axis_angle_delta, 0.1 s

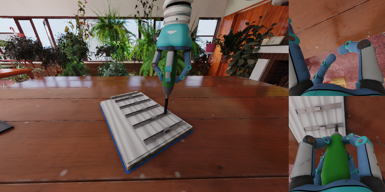R 386 -217 148, 1 0 -100, -70 -71 0, 25, tips 0 -20 122, 20 0 122, 0 19 122, -20 0 122. L 403 381 189, -1 0 -100, 0 -100 0, 11, tips 0 12 111, 96 0 109, 0 -12 111, -92 0 112. Base. Head -24 25. Camera 162 -37 220, 83 -36 -42, -40 -92 0

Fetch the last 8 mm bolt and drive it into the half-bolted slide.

right position: 0.0 0.0 -0.4; rotation: 0.09 -0.88 -0.46 0.1; gripper: 1.1; thumb: 0.1 3.1 -2.1; index: -4.0 -0.1 -3.4; middle: 0.5 -3.9 -3.2; ring: 3.7 -0.1 -2.9
left position: 0.0 0.0 0.0; gripper: 1.1; thumb: 0.0 0.0 0.0; index: 0.0 0.0 0.0; middle: 0.0 0.0 0.0; ring: -0.4 0.0 -0.4
base: 0.0 0.0 0.0
head: -0.2 0.0
